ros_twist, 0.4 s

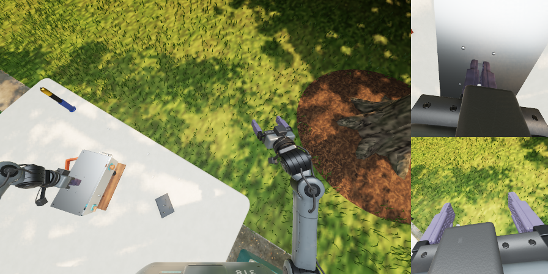R 505 -249 1183, 89 15 -43, 17 -99 0, 94. L 287 628 970, 0 -1 -100, -26 -97 1, 8. Base. Head 0 69. Camera 216 0 1758, 36 0 -93, 0 -100 0

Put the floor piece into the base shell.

right_twist: {linear: {x: 0.000, y: 0.000, z: 0.000}, angular: {x: 0.00, y: 0.00, z: 0.00}}
right_gripper: {position: 0.094}
left_twist: {linear: {x: 0.007, y: -0.015, z: -0.023}, angular: {x: -0.04, y: -0.02, z: 0.00}}
left_gripper: {position: 0.000}
cmd_vel: {linear: {x: 0.000, y: 0.000}, angular: {z: 0.000}}
head: {pan: 0.00, tilt: 0.00}
